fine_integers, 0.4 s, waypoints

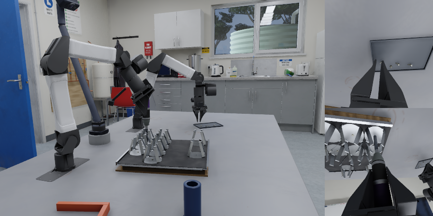R 249 -25 158, 48 26 -84, -47 88 1, 33. L 395 414 37, 4 -5 -100, 94 34 2, 13. Camera 672 -941 344, -34 93 -16, 94 34 -3
24930,-2469,15826,-6145,24985,1961,3290,39493,41435,3710,17737,25226,-280,1266

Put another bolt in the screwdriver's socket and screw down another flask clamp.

25168,-2071,17746,-6024,24851,2044,2290,38025,41850,4104,8190,29929,-294,1266
